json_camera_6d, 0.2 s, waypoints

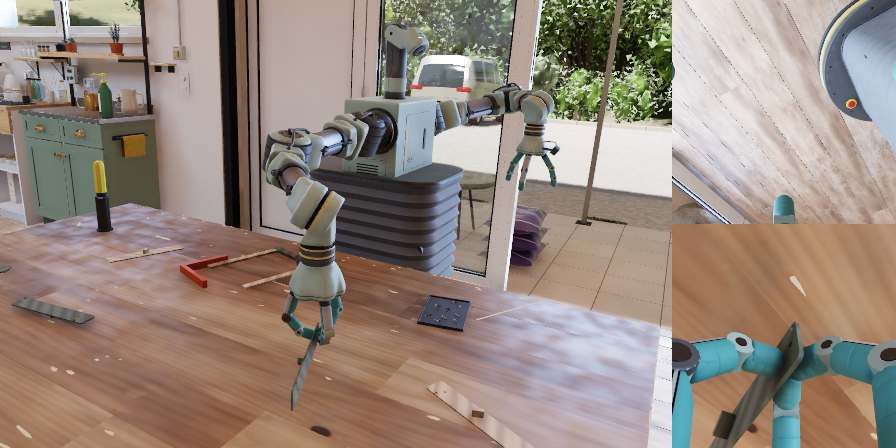R -33 203 961, -1 95 30, 99 6 -15, 2, tips 0 -9 131, 6 6 129, -6 6 130. L 611 -134 1744, -2 96 29, -53 23 -82, 142, tips 0 82 146, 71 -41 146, -71 -41 146. Base. Camera 536, 3 -96 -29
{"right": {"position": [-0.033, 0.203, 0.961], "rotation": [0.158, -0.296, 0.942, 0.987, 0.059, -0.147], "gripper": 0.002, "thumb": [0.000, -0.009, 0.131], "index": [0.006, 0.006, 0.129], "middle": [-0.006, 0.006, 0.130]}, "left": {"position": [0.611, -0.134, 1.744], "rotation": [0.848, 0.173, -0.501, -0.529, 0.233, -0.816], "gripper": 0.142, "thumb": [0.000, 0.082, 0.146], "index": [0.071, -0.041, 0.146], "middle": [-0.071, -0.041, 0.146]}, "base": [0.000, 0.000, 0.000]}

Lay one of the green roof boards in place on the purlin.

{"right": {"position": [-0.002, 0.181, 0.980], "rotation": [-0.140, -0.309, 0.941, 0.990, -0.063, 0.126], "gripper": 0.000, "thumb": [0.000, -0.003, 0.127], "index": [0.002, 0.001, 0.125], "middle": [-0.001, 0.001, 0.125]}, "left": {"position": [0.611, -0.134, 1.744], "rotation": [0.848, 0.173, -0.501, -0.529, 0.231, -0.816], "gripper": 0.142, "thumb": [0.000, 0.082, 0.146], "index": [0.071, -0.041, 0.146], "middle": [-0.071, -0.041, 0.146]}, "base": [0.000, 0.000, 0.000]}
